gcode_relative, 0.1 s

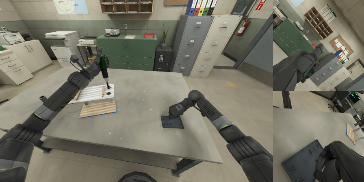R 512 -204 787, 10 3 -99, -42 91 -1, 0, tips 18 40 106, 19 53 107, 6 43 68, -10 41 61, -21 40 55. L 625 232 1164, 54 -84 6, -83 -54 -11, 0, tips 66 -95 80, 22 -44 80, 5 -41 79, -11 -38 77, -29 -46 78. Base. Head 7 38. Camera 105 12 1377, 75 10 -65, 13 -99 -1

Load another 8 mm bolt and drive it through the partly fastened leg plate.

T1 G91 G1 X-2.1 Y1.6 Z7.3 A0.3 B-2.8 C-4.7 S0.3
T2 G91 G1 X0.1 Y-0.2 Z2.5 A0.0 B0.0 C0.0 S0.5
